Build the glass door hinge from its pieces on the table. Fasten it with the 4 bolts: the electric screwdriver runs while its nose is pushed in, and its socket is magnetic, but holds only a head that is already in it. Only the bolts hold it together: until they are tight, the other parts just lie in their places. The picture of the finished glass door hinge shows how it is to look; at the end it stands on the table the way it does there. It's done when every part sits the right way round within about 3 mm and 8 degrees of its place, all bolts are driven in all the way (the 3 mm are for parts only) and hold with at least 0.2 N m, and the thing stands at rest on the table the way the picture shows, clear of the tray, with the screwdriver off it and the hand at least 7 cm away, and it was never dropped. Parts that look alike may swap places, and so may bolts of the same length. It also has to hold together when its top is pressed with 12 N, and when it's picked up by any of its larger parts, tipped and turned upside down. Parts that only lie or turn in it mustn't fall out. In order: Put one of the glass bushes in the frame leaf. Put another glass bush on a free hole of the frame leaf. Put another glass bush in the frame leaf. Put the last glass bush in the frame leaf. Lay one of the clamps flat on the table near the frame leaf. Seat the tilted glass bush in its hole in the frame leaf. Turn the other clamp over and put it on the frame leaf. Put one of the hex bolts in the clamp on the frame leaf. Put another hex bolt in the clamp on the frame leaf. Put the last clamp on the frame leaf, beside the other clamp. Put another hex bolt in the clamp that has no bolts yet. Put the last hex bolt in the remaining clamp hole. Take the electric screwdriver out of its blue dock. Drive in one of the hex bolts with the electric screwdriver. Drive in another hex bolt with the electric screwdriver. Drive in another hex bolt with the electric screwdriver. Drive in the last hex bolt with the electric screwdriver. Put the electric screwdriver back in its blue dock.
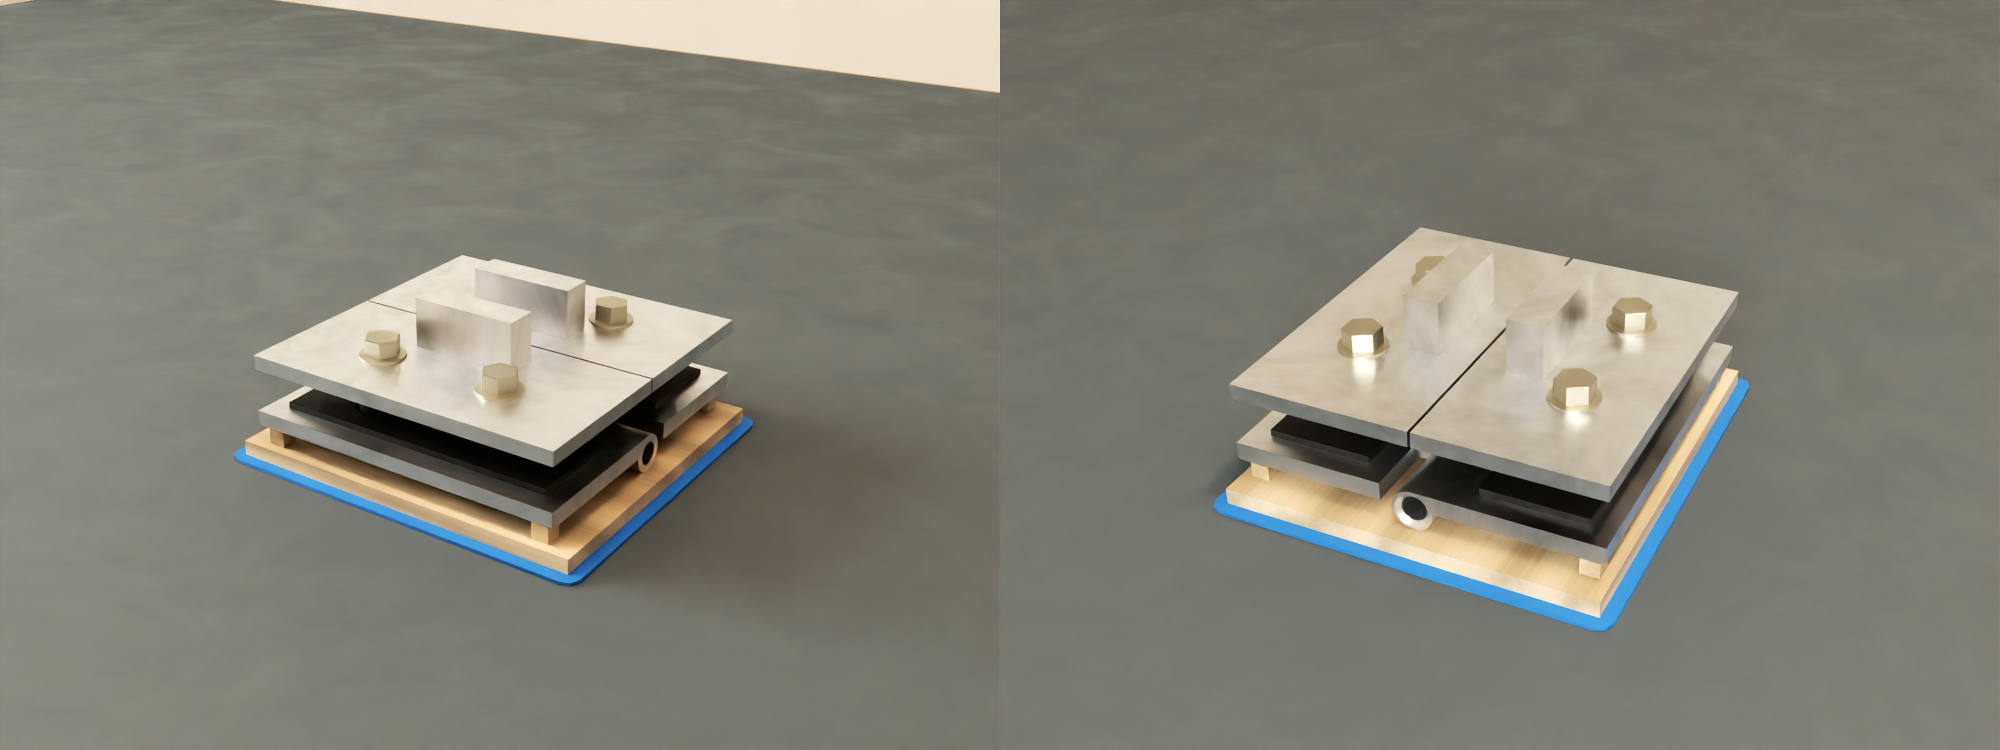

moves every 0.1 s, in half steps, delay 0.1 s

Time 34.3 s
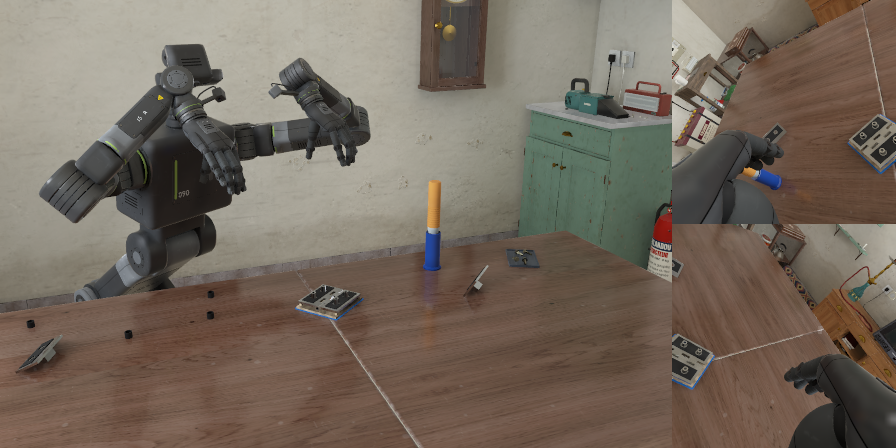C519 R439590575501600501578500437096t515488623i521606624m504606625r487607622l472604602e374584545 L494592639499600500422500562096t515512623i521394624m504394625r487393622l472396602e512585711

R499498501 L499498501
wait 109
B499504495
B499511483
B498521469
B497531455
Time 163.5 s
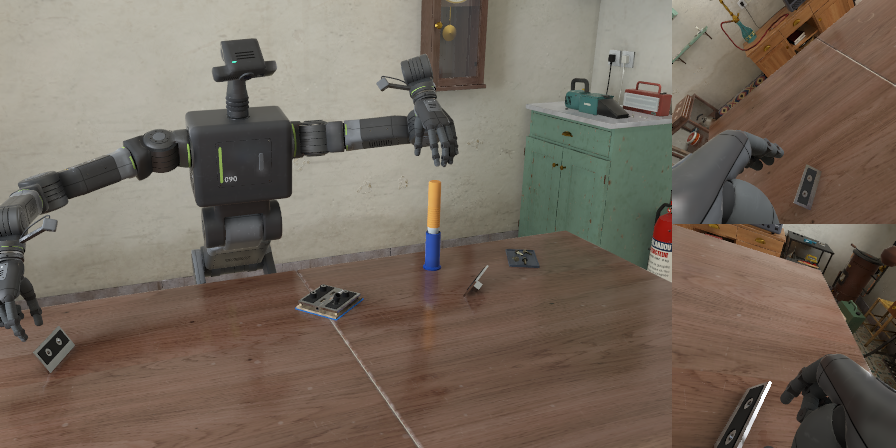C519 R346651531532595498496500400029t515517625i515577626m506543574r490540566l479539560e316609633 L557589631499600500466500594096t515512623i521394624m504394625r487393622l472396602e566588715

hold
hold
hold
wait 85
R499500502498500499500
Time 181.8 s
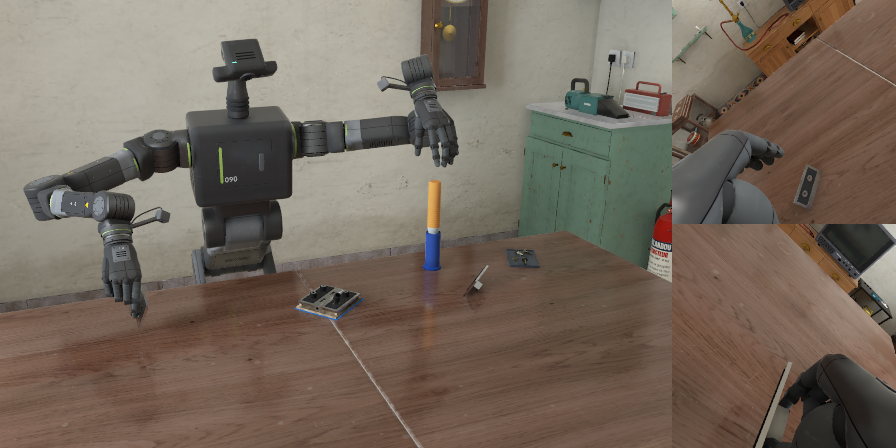C519 R393653555497600498539499408017t515524625i515567626m507545563r490543556l478542551e322611627 L557590631499600500466500594096t515512623i521394624m504394625r487393622l472396602e566588715

R564496545486478527500
R562498544484478527500e540502468
R559500545484480527500
R559498545484480527500
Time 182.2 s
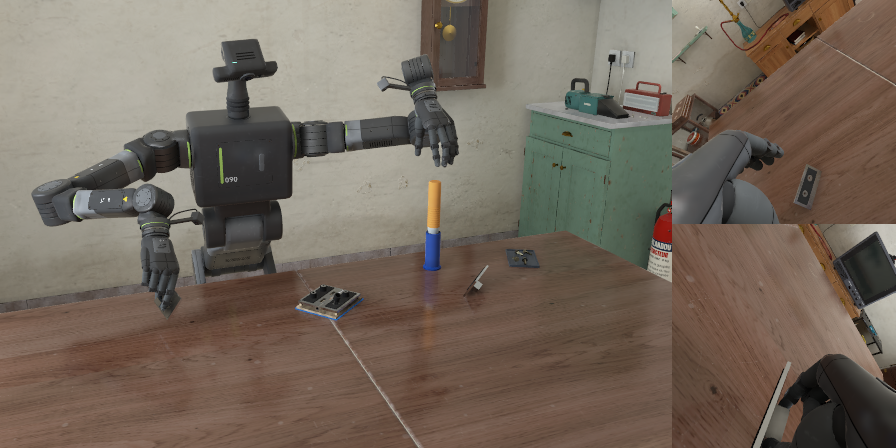C519 R406652564476596483554499416017t515524625i515567626m507545563r490543556l478542551e331612619 L557590631499600500466500594096t515512623i521394624m504394625r487393622l472396602e566588715

R563498547483478525500
R563500547481478524500
R559502545481480524500
R556500543482480522500
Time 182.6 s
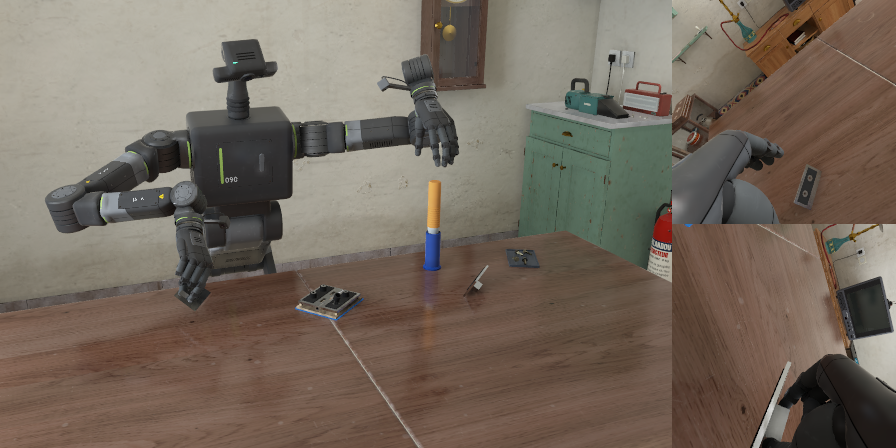C519 R417652572465588468565499424017t516524625i515567626m507545563r490543556l478542551e340614615 L557590631499600500466500594096t515512623i521394624m504394625r487393622l472396602e566588715

R554500542481480519500e558504477
R553498539482482517500
R552502538484482516500
R549506539485482514500
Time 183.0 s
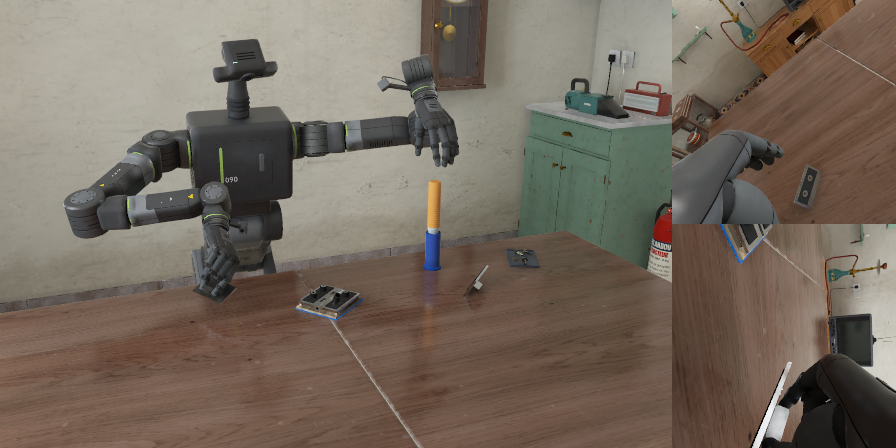C519 R429652579459578453575499433017t516524625i515567626m507545563r490543556l478542551e352616610 L557590631499600500466500594096t515512623i521394624m504394625r487393622l472396602e566588715

R548510541483482513500
R547508538483482513500
R542506535484484511500
R535504531485486510500t501525493e545502495
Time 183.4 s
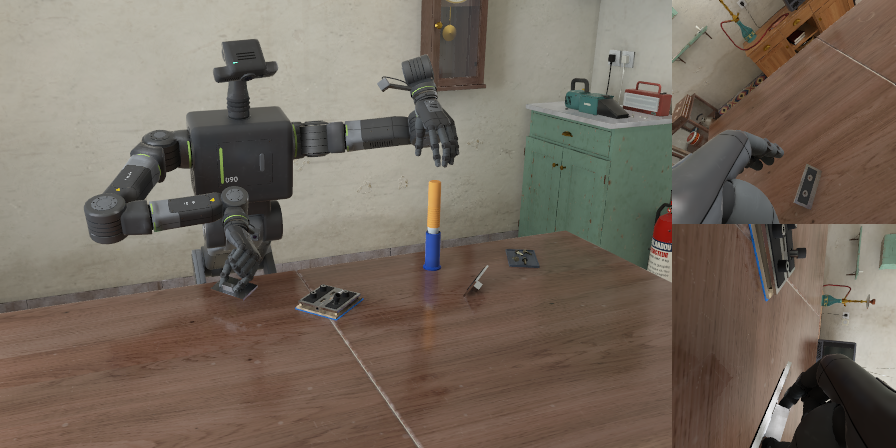C519 R439654586458567438583500444017t516524625i515567626m507545563r490543556l478542551e364619607 L557590631499600500466500594096t515512623i521394624m504394625r487393622l472396602e566588715

R525502524490490505500
R516500516493492503500
R505500510496496502500
R501498505
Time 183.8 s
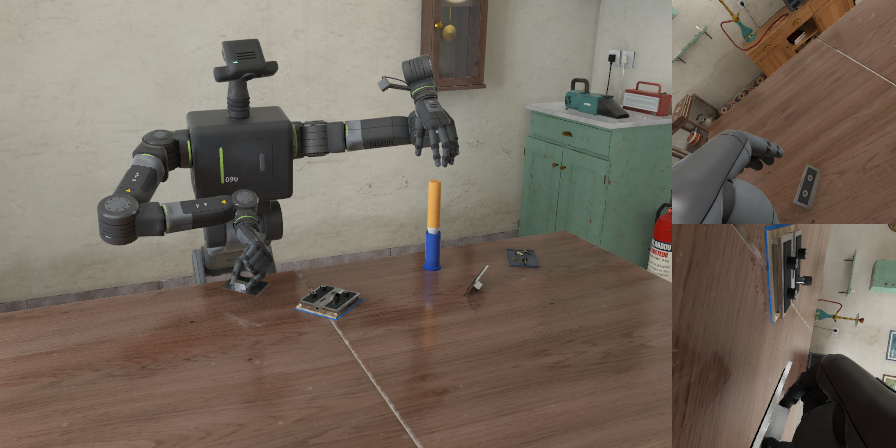C519 R444655590460560431587499450017t516524625i515567626m507545563r490543556l478542551e371620607 L557590631499600500466500594096t515512623i521394624m504394625r487393622l472396602e566588715

hold
hold
Rt500524492
hold
hold
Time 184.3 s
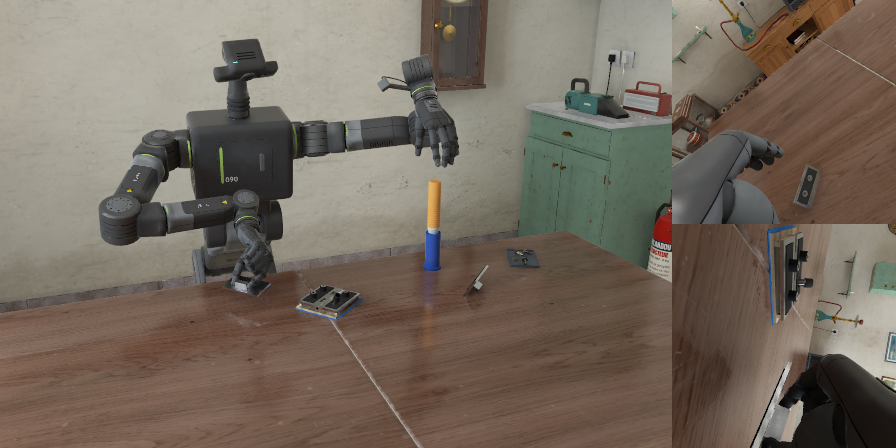C519 R444655590460560431587500450017t516524625i515567626m507545563r490543556l478542551e371620607 L557590631499600500466500594096t515512623i521394624m504394625r487393622l472396602e566588715

hold
hold
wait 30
R496500502
R498506503t500524493
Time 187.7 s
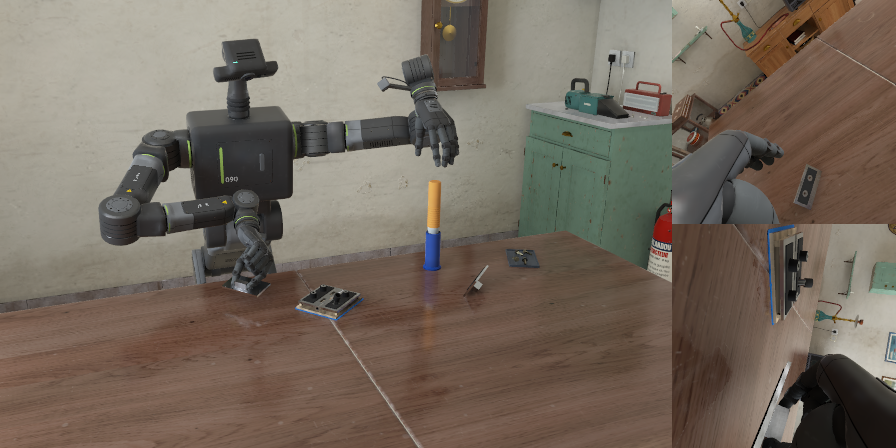C519 R444655590460560431587500450017t515524624i515567626m507545563r490543556l478542551e371620607 L557590631499600500466500594096t515512623i521394624m504394625r487393622l472396602e566588715

R498512503
R499518502
R499522502
R498522503t501524493
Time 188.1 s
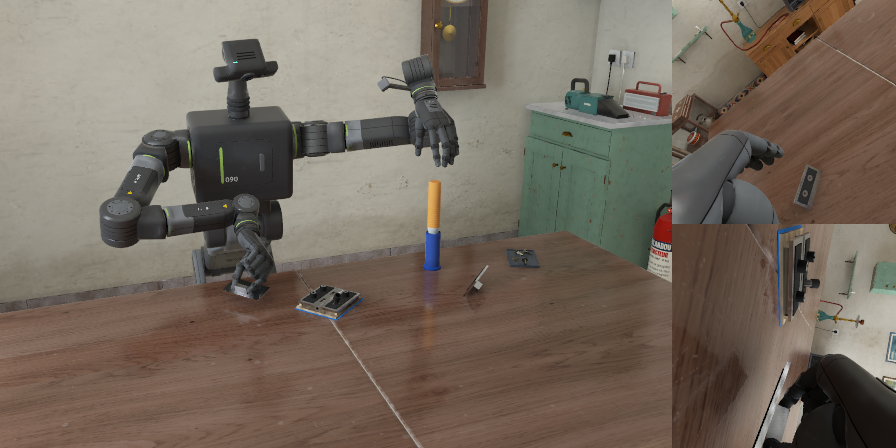C519 R444659590460560431586500450017t515524624i515567626m507545563r490543556l478542551e371622607 L557590631499600500466500594096t515512623i521394624m504394625r487393622l472396602e566588715

R498518503
R499514502
R500510500
R499504502
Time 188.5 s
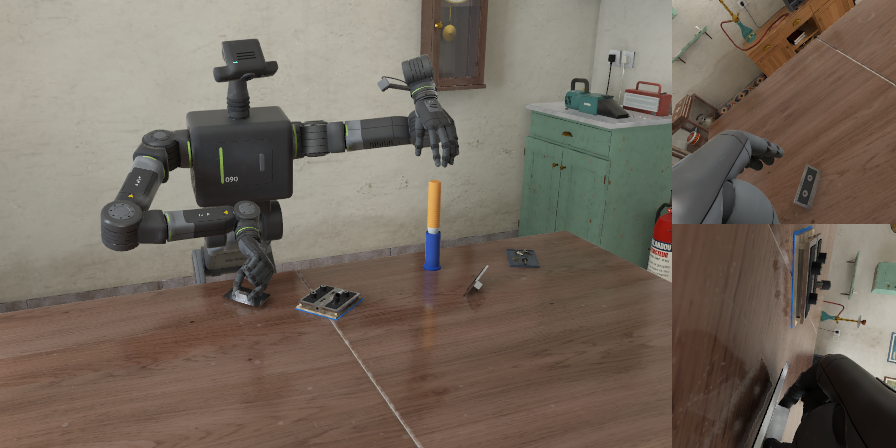C519 R445663591460560431586500450017t515524624i515567626m507545563r490543556l478542551e371624608 L557590631499600500466500594096t515512623i521394624m504394625r487393622l472396602e566588715

R499502502
R499502502
R499502502
R498500503
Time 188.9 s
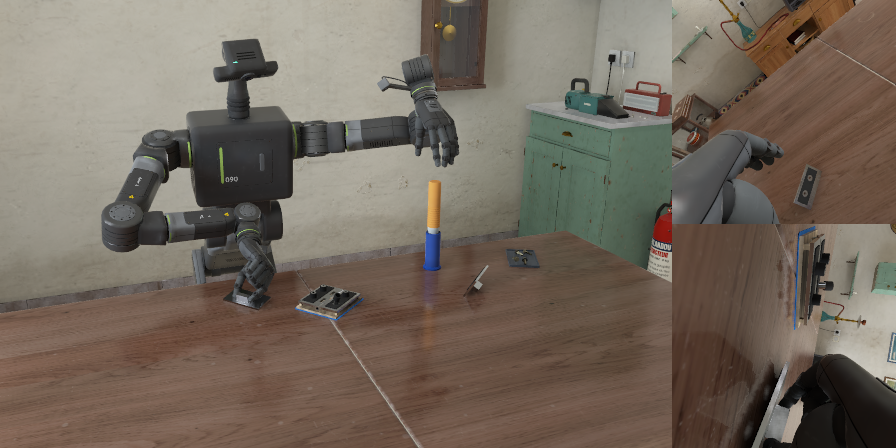C519 R445664591460560431587499450017t515524624i515567626m507545563r490543556l478542551e371625608 L557590631499600500466500594096t515512623i521394624m504394625r487393622l472396602e566588715

hold
hold
R499498502
hold
hold
hold
hold
Rt502524493
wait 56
Rt502524493
hold
hold
hold
hold
hold
hold
hold
hold
hold
hold
hold
hold
hold
hold
hold
hold
hold
hold
hold
hold
hold
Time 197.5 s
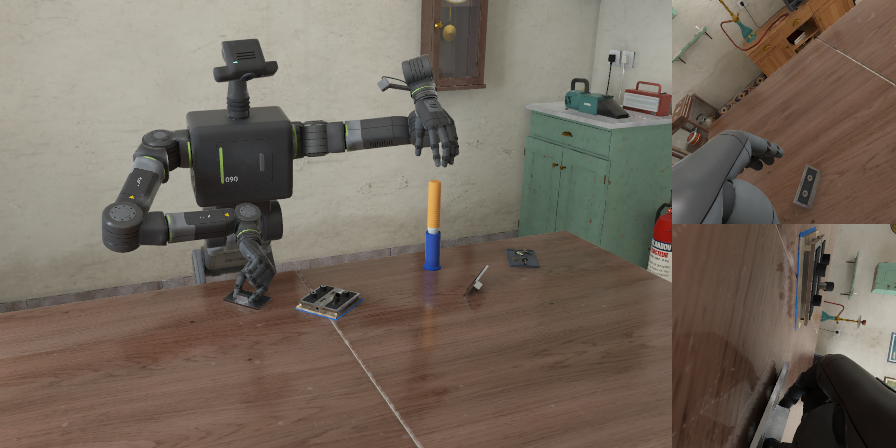C519 R445664591460560431587499450017t515524624i515567626m507545563r490543556l478542551e372625608 L557590631499600500466500594096t515512623i521394624m504394625r487393622l472396602e566588715

hold
hold
hold
hold
hold
hold
hold
hold
hold
hold
hold
hold
hold
Rt503524493
hold
hold
hold
hold
hold
hold
hold
hold
hold
hold
hold
hold
hold
hold
hold
hold
hold
hold
hold
Rt502524493
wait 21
R499500502t501516496i503483495
Rt500504499i500496499
Rt500499500i500501500
Rt500499500i500502500
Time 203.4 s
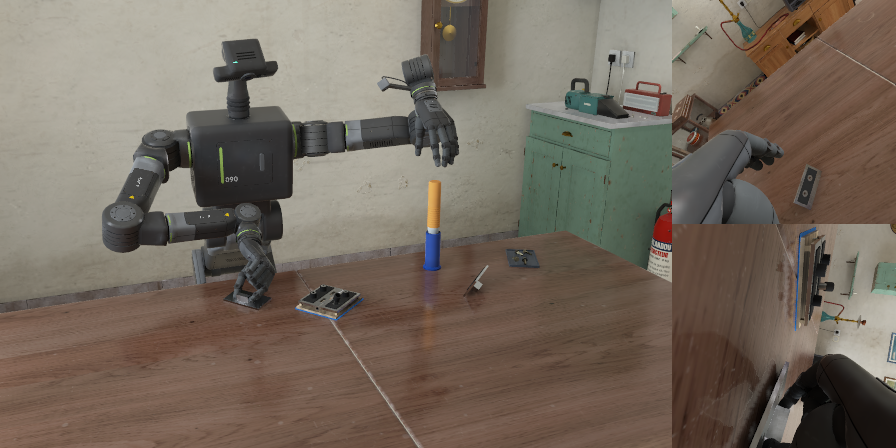C519 R445664591460560431587499450018t515523624i515568626m507545563r490543556l478542551e372625608 L557590631499600500466500594096t515512623i521394624m504394625r487393622l472396602e566588715

Rt500498500i500502500
Rt501498500i500502500
Rt501494500i500506500m500499503r500499502l500499501
Rt501492500i500509500m500499507r501497503l501497503
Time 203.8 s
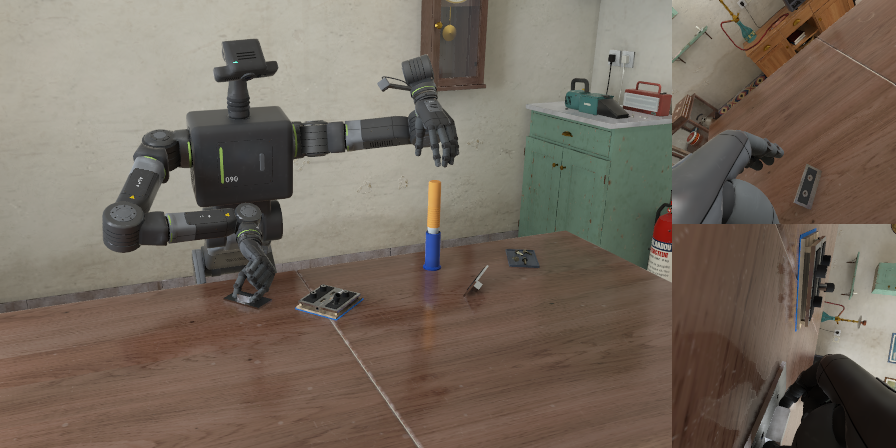C519 R445664591460560431587500450022t514521624i514570626m507545563r490543556l478542551e372625608 L557590631499600500466500594096t515512623i521394624m504394625r487393622l472396602e566588715

Rt502492500i501508500m500498507r500499505l500499504
Rt502494500m500499507r500499503l500499503
Ri501502499m500500505r500501505l500501504
Rr500499505l501499504
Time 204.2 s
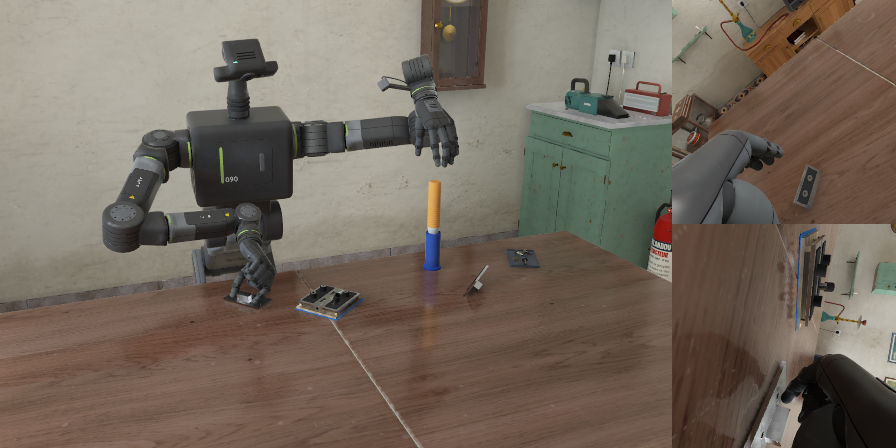C519 R445664591460560431586500450033t515513624i515579626m507543571r490541561l478540555e372625608 L557590631499600500466500594096t515512623i521394624m504394625r487393622l472396602e566588715

R497498501t501501500r500499505l501499504
R498496503t501508500i501493500r500499502
R500492504t501516498i501486499m500500497r500500498l500500498
R500488507t502522496i502479497l501500497
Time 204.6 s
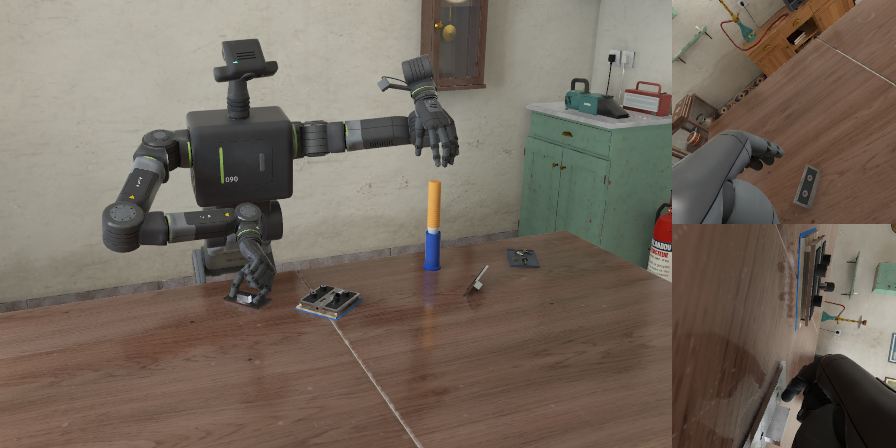C519 R445664591460560431586500450032t515514624i515578625m507543574r490540566l479539559e372625608 L557590631499600500466500594096t515512623i521394624m504394625r487393622l472396602e566588715

R502482508501500498500t499497501i499504501m500500501r500500501l500500501e505488496
R504472509506500494500t499492501i499509501l500500502
R501462505513500489500t498490501i498510501l500500502
R494458499523500486500t499496500i499504500l500500501
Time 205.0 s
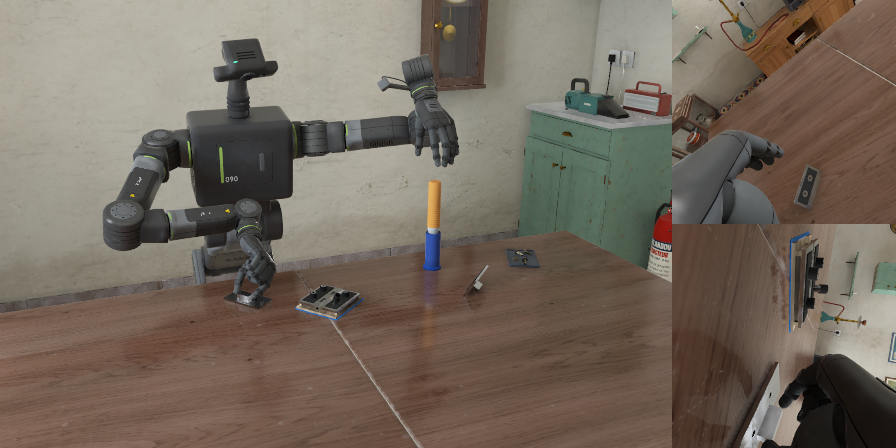C519 R446661592461562432587499450024t515519624i515574625m507543573r490540565l479539559e372623608 L557590631499600500466500594096t515512623i521394624m504394625r487393622l472396602e565588715

R487452487528502484500t500506500i500495500
R477448477531504484500i500489500
R465444465530506481500i500494500
R454448452527508482500t500505500i500494500
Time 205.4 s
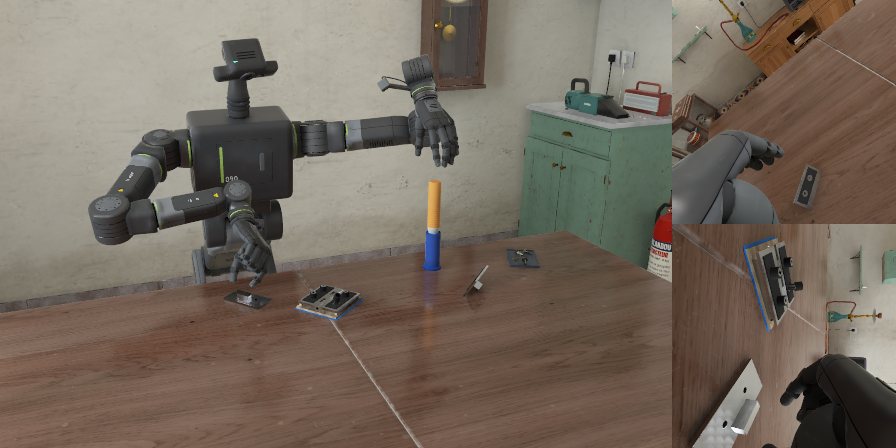C519 R443651590468579447585500448021t515521624i515571626m507543574r490540566l479539560e361617608 L557590631499600500466500594096t515512623i521394624m504394625r487393622l472396602e565588715

R448452443525510482500t500504500e428466511
R444454438524512484500t500500499i500498500
R443452440524512484500t500506499i501493499m500500499r500500499l500500499
R443452443523510481500t500502500i500499500m499500500r500501500l501500500
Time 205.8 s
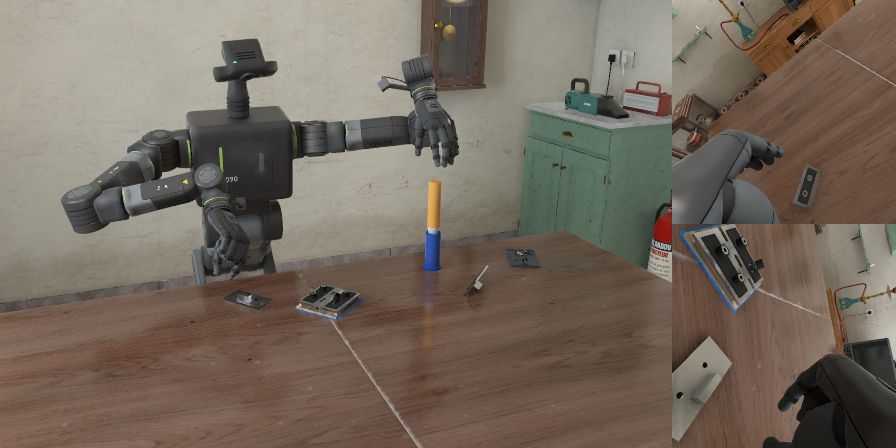C519 R434643580475589463582499443016t515525624i515568626m507543574r490540566l479539560e350612609 L557590631499600500466500594096t515512623i521394624m504394625r487393622l472396602e566588715

R444450445523510481500r500500501
R443454443523512481500m500500501r500500501l500500501
R444456441521512480500t500499500
R442458442520510482500
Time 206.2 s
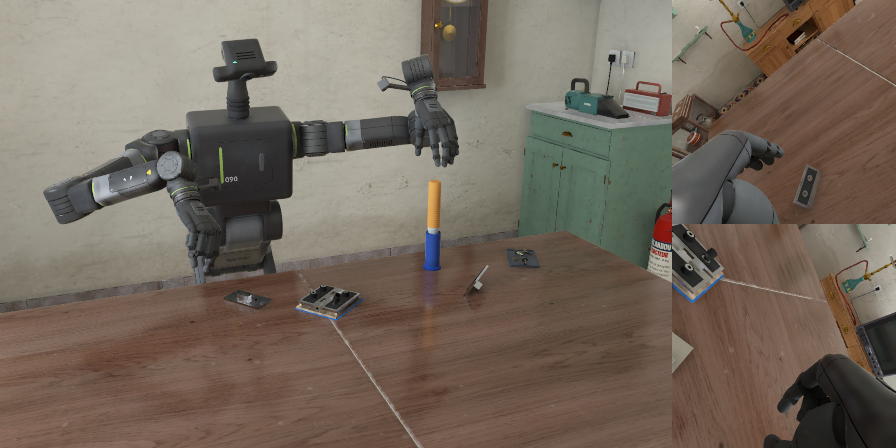C519 R424634569485597480577499436013t515527624i515566626m506543574r490540566l479539560e340608613 L557590631499600500466500594096t515512623i521394624m504394625r487393622l472396602e566588715

R441458443520510482500
R448462450518510483500
R458468461514508485500
R469476474511506490500
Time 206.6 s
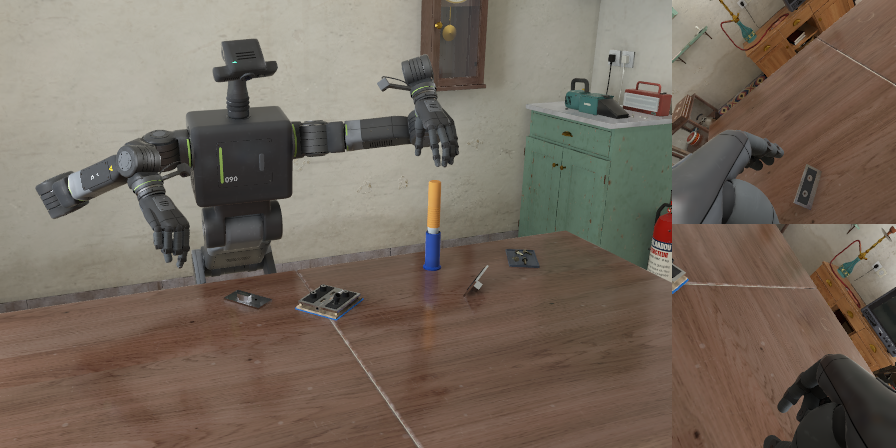C519 R413626558497600495572499431014t515526624i515567626m507543574r490540566l478539560e336606615 L557590631499600500466500594096t515512623i521394624m504394625r487393622l472396602e566588715

R479484485506504494500
hold
hold
R499498502500500500500
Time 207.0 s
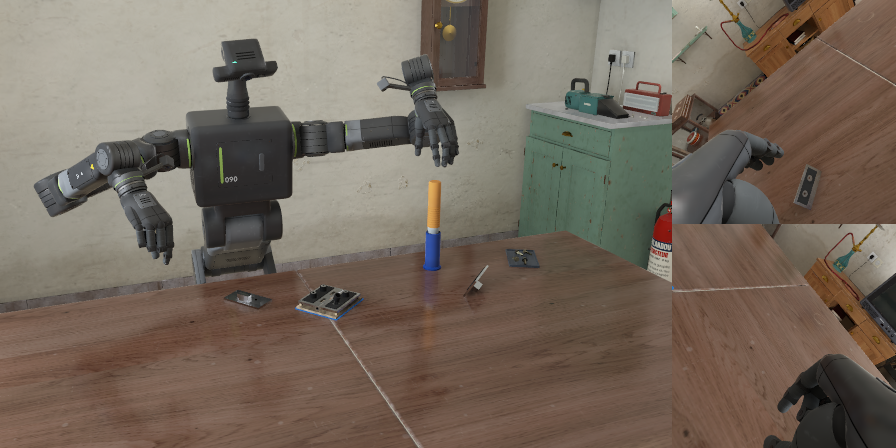C519 R409623554502600500570499429014t515526624i515567626m507543574r490540566l478539560e335605616 L557590631499600500466500594096t515512623i521394624m504394625r487393622l472396602e566588715

hold
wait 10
B500502500
B500508500
B499517500
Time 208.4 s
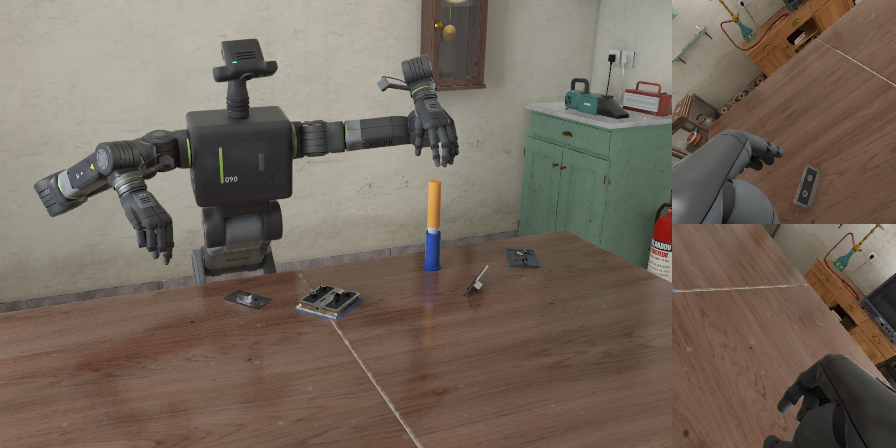C519 R409623554502600500570499429014t515526624i515567626m507543574r490540566l478539560e336605616 L557590631499600500466500594096t515512623i521394624m504394625r487393622l472396602e567588716

B499528500
B499537500
B499546500
L503500502500500500500 B498552500
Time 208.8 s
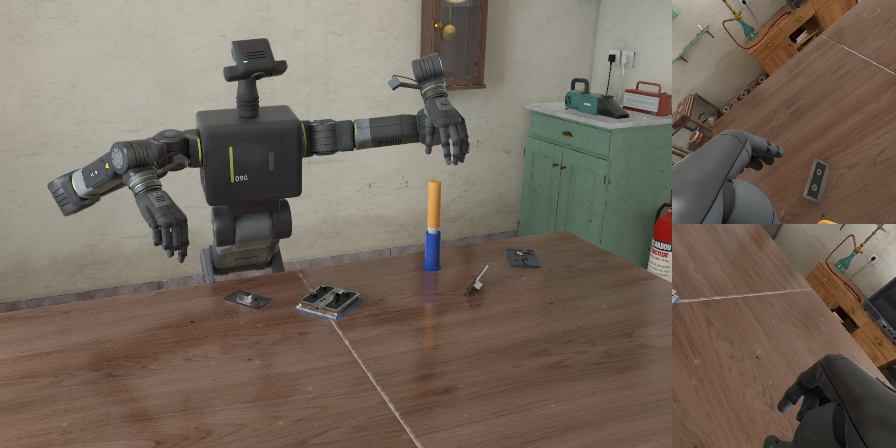C519 R421623559502600500570499429014t515526624i515567626m507543574r490540566l478539560e350605621 L569590635499600500466500594096t515512623i521394624m504394625r487393622l472396602e580588721

L499498502 B498559500
B498563500
B498566500
B498567500
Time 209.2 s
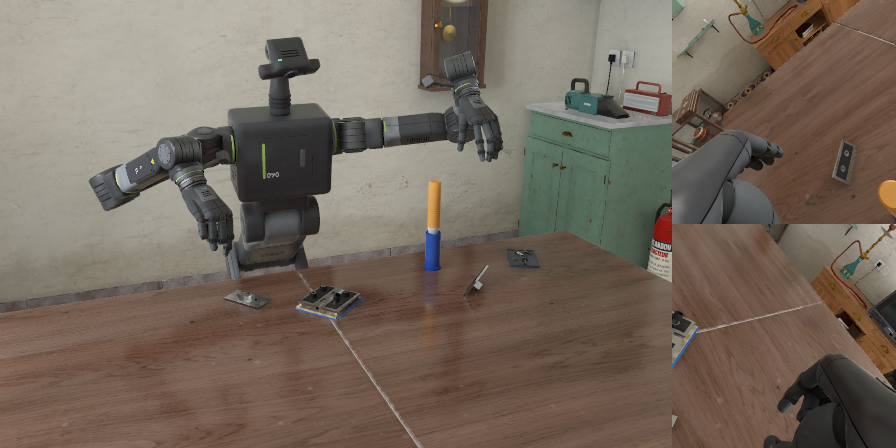C519 R444623567502600500570499429014t515526624i515567626m507543574r490540566l478539560e374605629 L592590643499600500466500594096t515512623i521394624m504394625r487393622l472396602e604588729

B498568499
B498566499
B498564500
B498559500
